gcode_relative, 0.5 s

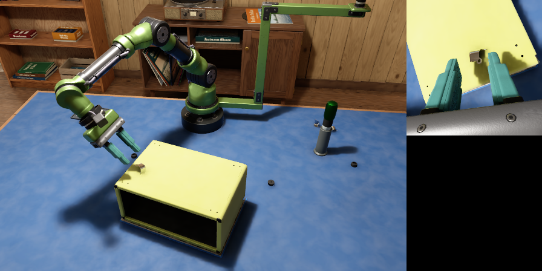R 461 -133 205, 6 62 -78, 84 -46 -29, 35. Camera 1140 166 814, -78 -11 -61, -13 99 -1

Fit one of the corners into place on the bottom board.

G91 G1 X1.1 Y5.6 Z2.0 A-6.8 B0.8 C-0.3 S24.8
